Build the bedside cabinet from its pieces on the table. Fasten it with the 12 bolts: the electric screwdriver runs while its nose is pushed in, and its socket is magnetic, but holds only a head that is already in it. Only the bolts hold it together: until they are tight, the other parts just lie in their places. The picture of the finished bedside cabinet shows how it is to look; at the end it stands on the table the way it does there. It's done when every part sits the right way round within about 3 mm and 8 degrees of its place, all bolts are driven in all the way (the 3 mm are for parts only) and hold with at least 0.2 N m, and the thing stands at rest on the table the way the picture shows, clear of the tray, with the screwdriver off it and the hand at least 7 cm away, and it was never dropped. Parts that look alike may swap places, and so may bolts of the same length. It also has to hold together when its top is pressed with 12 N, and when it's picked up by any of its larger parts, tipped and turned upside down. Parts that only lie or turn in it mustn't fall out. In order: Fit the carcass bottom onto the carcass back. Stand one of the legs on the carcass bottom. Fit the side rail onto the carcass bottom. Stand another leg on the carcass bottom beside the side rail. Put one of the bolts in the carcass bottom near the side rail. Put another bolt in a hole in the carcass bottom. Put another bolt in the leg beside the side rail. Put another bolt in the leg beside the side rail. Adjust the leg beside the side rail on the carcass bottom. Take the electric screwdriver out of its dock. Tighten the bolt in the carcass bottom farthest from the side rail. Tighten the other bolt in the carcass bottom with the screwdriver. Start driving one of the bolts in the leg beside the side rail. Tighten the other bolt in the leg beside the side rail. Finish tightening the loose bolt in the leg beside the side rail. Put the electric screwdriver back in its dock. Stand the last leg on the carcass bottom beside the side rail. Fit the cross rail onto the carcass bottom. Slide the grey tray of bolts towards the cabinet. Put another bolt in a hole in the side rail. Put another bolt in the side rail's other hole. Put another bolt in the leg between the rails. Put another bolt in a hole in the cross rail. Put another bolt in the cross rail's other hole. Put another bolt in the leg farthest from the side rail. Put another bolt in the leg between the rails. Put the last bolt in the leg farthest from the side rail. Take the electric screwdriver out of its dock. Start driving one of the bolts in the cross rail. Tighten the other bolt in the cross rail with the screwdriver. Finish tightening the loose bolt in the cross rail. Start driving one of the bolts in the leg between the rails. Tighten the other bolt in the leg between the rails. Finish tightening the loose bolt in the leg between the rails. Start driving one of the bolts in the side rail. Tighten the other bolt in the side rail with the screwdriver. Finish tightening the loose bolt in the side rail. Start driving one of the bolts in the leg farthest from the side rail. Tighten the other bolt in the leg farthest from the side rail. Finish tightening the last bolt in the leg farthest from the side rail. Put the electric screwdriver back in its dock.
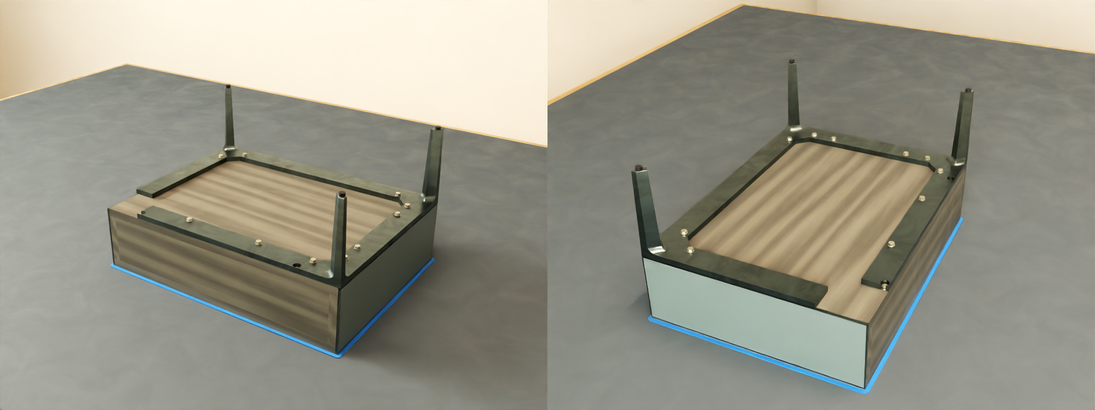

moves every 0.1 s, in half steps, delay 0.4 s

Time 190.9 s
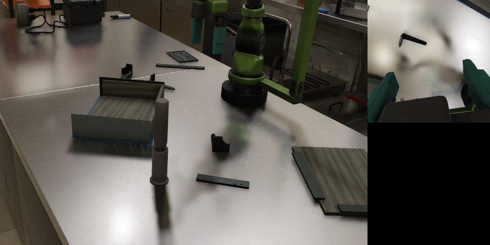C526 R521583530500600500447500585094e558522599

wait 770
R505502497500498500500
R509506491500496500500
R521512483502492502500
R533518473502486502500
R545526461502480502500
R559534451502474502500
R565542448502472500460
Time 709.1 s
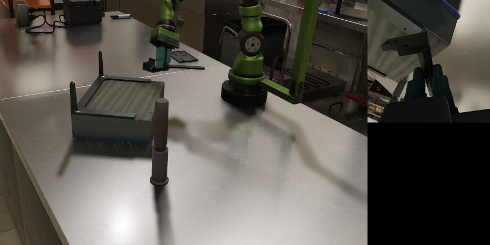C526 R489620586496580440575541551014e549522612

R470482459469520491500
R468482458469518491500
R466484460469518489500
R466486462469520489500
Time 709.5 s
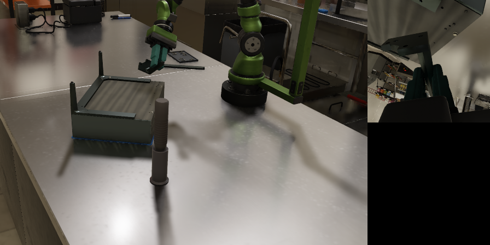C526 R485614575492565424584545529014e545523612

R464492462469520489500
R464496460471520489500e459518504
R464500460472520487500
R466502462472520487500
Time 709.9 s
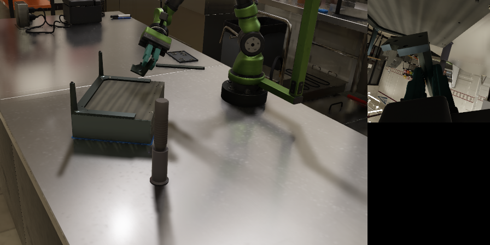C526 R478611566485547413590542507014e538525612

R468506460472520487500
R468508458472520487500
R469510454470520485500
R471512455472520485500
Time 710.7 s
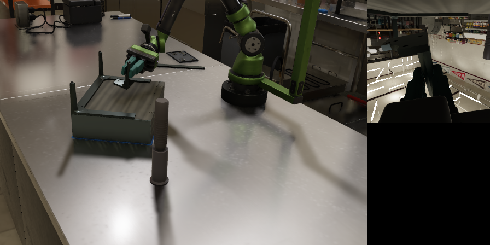C526 R464611548464512408592518466014e520535609

R497502491494504497500
hold
hold
hold
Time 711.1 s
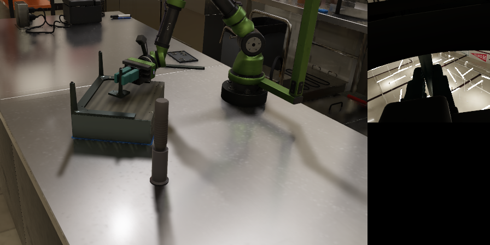C526 R460614541454501411589503454014e512542605

hold
hold
hold
hold
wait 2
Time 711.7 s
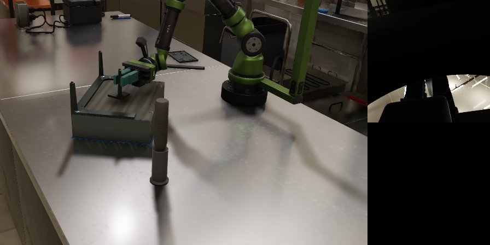C526 R459614540453499412588501453014e512542605

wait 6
R500502500
R500506500
R498510500500498500500
R498512500
R498514502
R498512502500500498500
R498508500
R500506498
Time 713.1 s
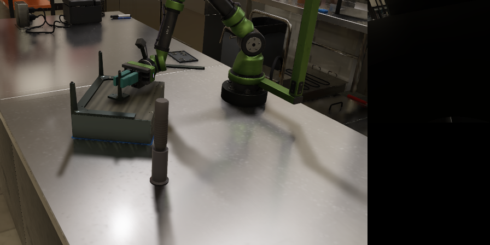C526 R459616540454499411589501454014e511543605

R500504498
R500502500
hold
hold
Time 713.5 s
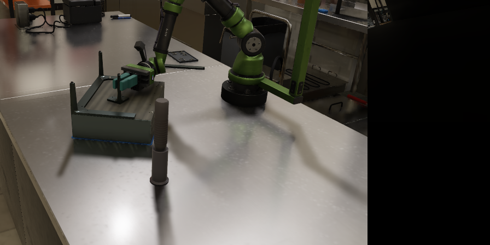C526 R459618540454500411589500454014e509545605

hold
hold
hold
R500502500500500500514
R500502500500500500512
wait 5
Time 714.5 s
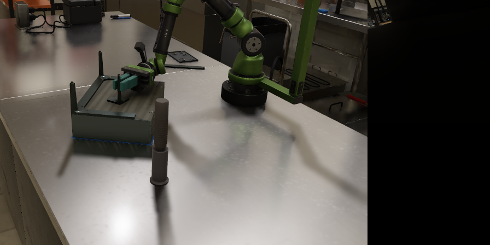C526 R459618540454499411589500454014e508546605

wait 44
R504498503
R507498509
R509498520
R514498529
R517492531504498501500
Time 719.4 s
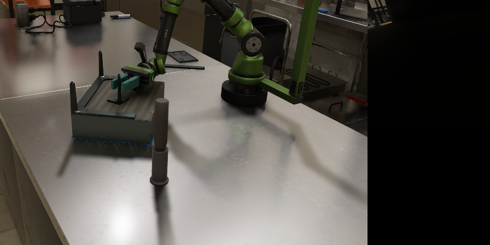C526 R459619540454499411589500454026e508546605

R520486529508496501500
R517482521516492501500
R513478510522488500500
R508476501527486498500
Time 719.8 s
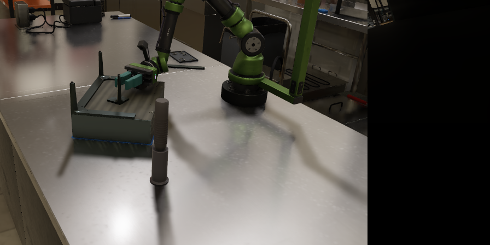C526 R461618545454500411589500454026e509545607

R505476497529484497500
R505478497531484495500
R505478497531486495505
R504482499531486495500
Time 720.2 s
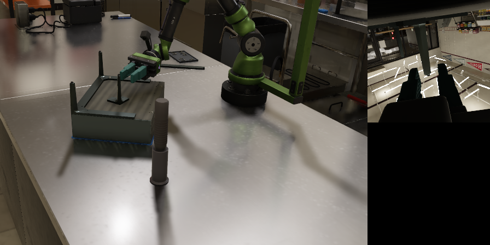C526 R465614549460511409592506460026e517537608

R504484499532486493500
R502486500532488493500
R502488498532488493500
R502492500533488493500
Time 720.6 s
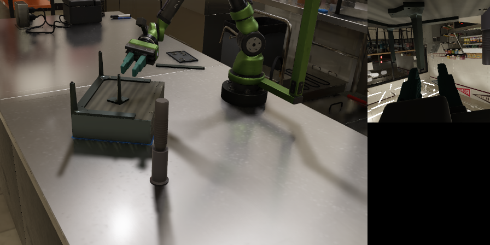C526 R466609548471533410596511473026e529530607

R502494500533488493500
R502496500533488493500
R500496500533488493500
R498498498533488493500
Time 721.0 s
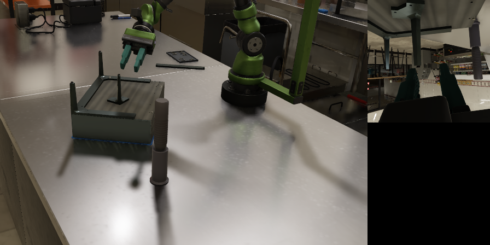C526 R466606548481555419598511485031e536526606

R498502498533488495500
R496502499533488495500
R496502497533488495500
R495504495533488497500
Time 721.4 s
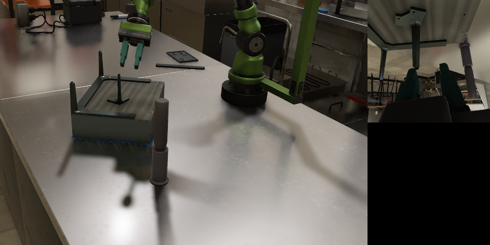C526 R466605548491574434600509497031e538526603

R493504495533488499500
R489504490532488501500
R488506488532488501500
R488510486532486501500
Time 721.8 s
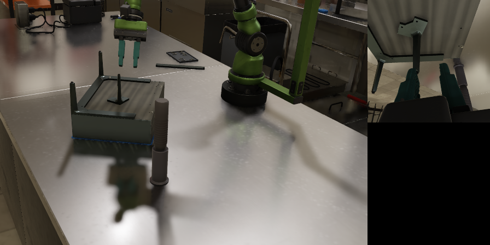C526 R465605547498589454600506507031e536528599

R486510486532486501500
R486508486528488502500
R488508488524488504500
R489506490518492503500
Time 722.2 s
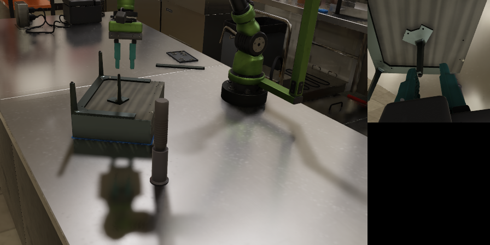C526 R463606545501597476598503518031e532531591

R493504493512494502500
hold
hold
hold
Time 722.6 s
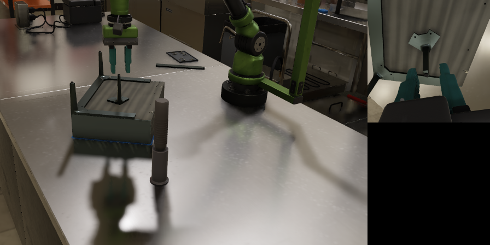C526 R460608542500600496596501527031e527537583

hold
hold
hold
hold
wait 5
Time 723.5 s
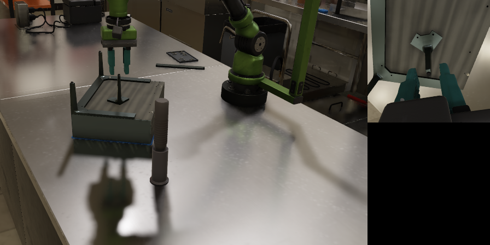C526 R460609542500600500596500529031e526539580

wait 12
R500502500
R500508500
R500514498
R500520498
R500524498
R500526500
R500524500
R500518502
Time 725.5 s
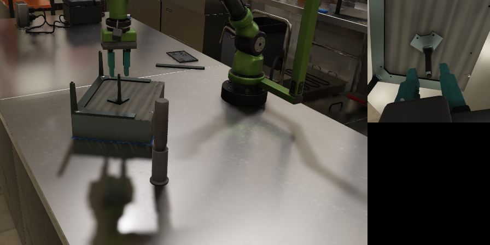C526 R460611541500600500596500529031e526539580

R500512500
R500508500
hold
hold
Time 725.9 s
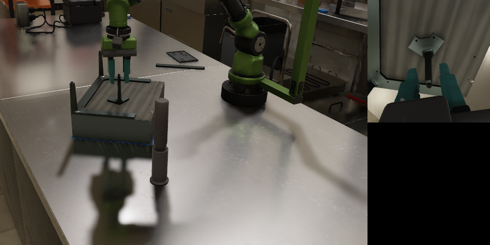C526 R460616541500600500596500529031e525540580

R500500500500500500469
hold
hold
hold
hold
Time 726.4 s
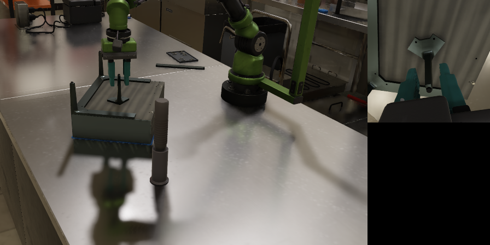C526 R460617541500600500596500529031e525540579

hold
hold
hold
hold
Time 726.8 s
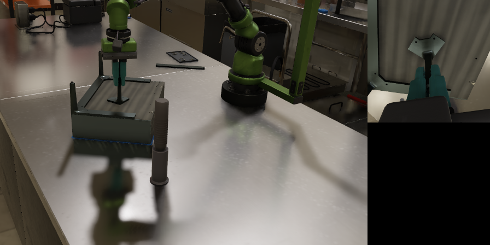C526 R460617541500600500596500529008e525540579

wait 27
R498494500
R498488500
R500480502
R501474504500496500500
R505470509500488500500
R508474513500482498500
R511482518500474498500
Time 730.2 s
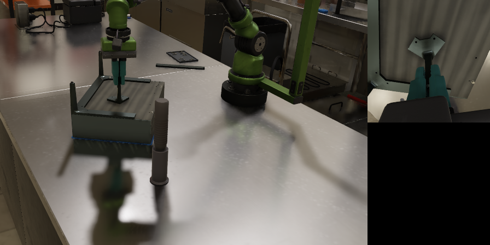C526 R460616541500600500596500529008e525540579

R515488523498468498500
R516492525498466500500
R516496527500464500500
R516496529500462498500
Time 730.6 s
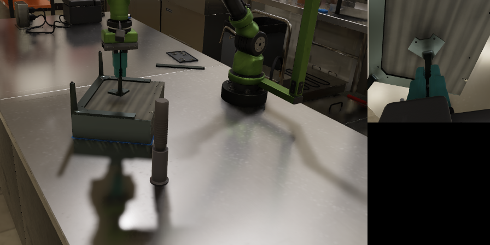C526 R461611543500600500593500536008e526538581

R518496529500464498500
R518498529500464498500
R518500529500464500500
R518500529500464500500
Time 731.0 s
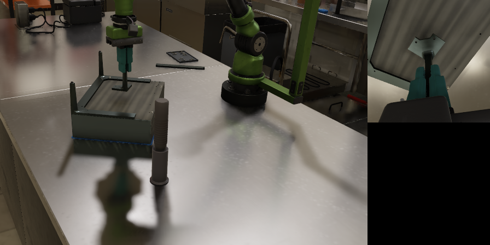C526 R464609548501600499581500558008e529534586

R520500529500464500500
R519500531500464498500
R520500529500462498500
R518500529502462500500
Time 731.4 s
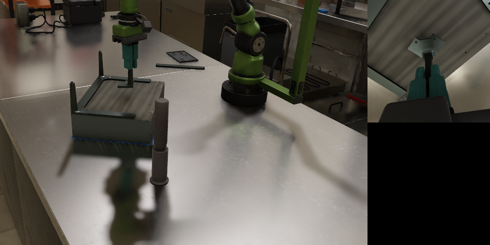C526 R467608555502600499562499578008e532531591

R516500529502464502500
R518502529500464500500
R520504529500464500500
R520502529500464500500
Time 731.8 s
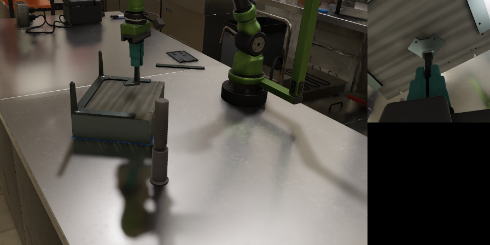C526 R471609561502600500539499592008e536528595

R518502529500464500500
R519504531500464500500
R521506532500464502500
R521508532500464502500
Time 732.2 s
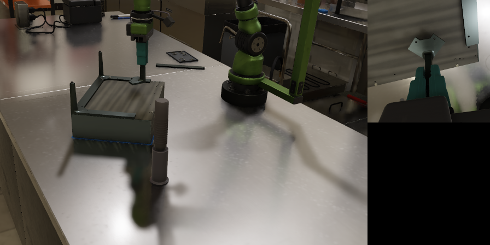C526 R475609568501600501512499599008e540526599

R523508534500464500500
R525506534500464500500
R525506536500462500500
R526506539500462500500
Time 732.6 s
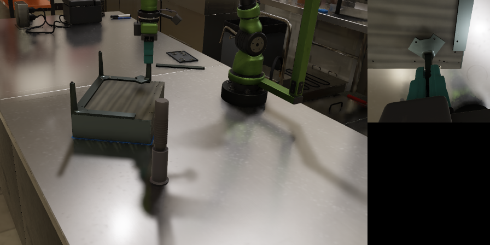C526 R479610574500600501485499599008e545524603

R524506538500466500500
R523508536500470498500
R520506529502476498500
R513504520502484500500
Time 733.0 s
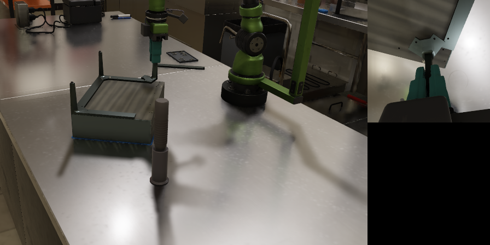C526 R484612582500600500458500591008e551522606

R508502513500490500500
hold
hold
hold
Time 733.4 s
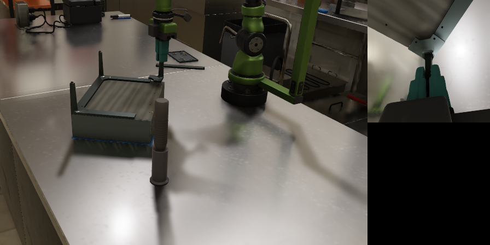C526 R489613589500600500439500579008e556521609

hold
hold
hold
hold
hold
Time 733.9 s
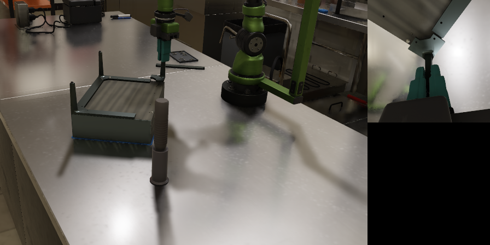C526 R490614591500600501435500576008e557521609

hold
hold
hold
R500500502500498500500
hold
R500500500
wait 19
R500502500
R500506500
R500510500
R500512498500502500500
R500510498
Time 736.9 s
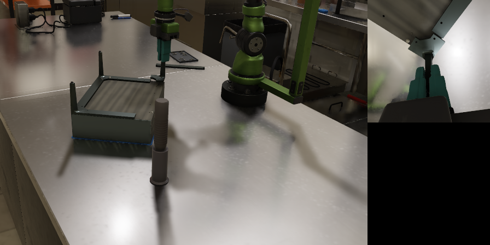C526 R490614591500600501435500576008e557521609

R500508498
R498504498
R496504497
R498504498
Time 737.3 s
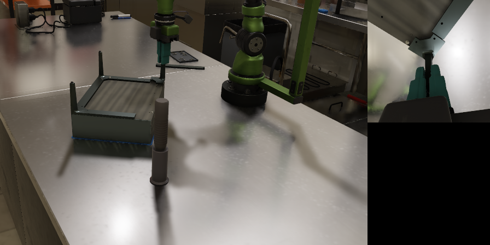C526 R490616591500600501435500576008e556521609

hold
R500502500
hold
hold
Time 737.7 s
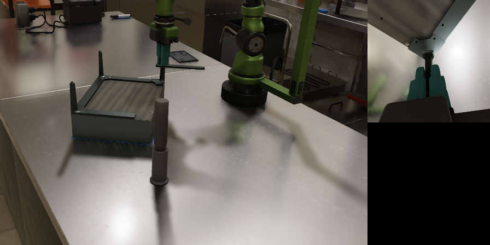C526 R490617591500600501435500576008e555521609

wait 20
R500502500500500500514
R500502500500500500509
hold
hold
hold
hold
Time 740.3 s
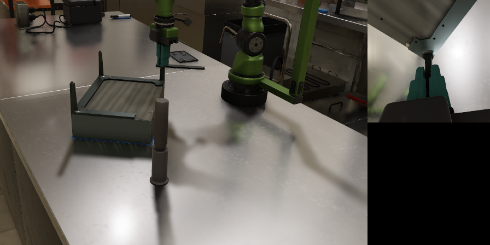C526 R490617591500600500435500576008e555521608

hold
hold
hold
hold
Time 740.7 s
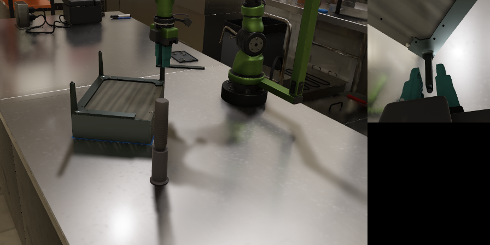C526 R490618591500600500435500576022e555521608

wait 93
R500494500
R500488500
R500476500
R498464500
R499458508500502498500
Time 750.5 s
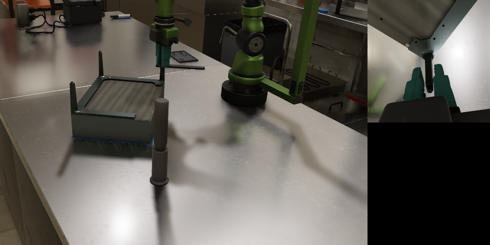C526 R490618591500600500435500576017e555521608

R500458522499504494500
R504468541500508490500
R502484561500514488500
R501500579501518484500
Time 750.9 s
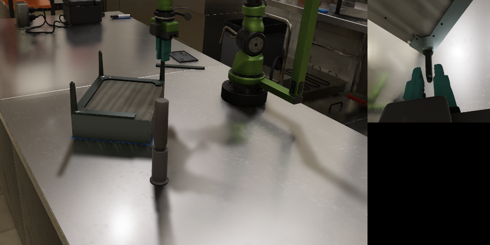C526 R490611591500600500435500576017e557521609

R503512594501520482523
R504518600503520482500
R502522600503520482500
R502526600505520481500
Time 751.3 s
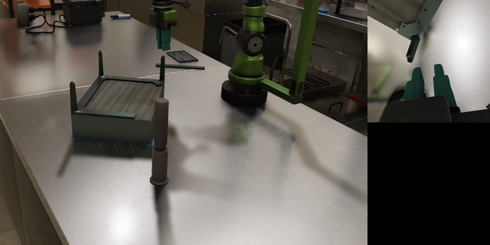C526 R490606601508600500442505581017e558521610

R505530598509518481500
R503532596509518481500
R501534595509518479500
R503536594512518478500
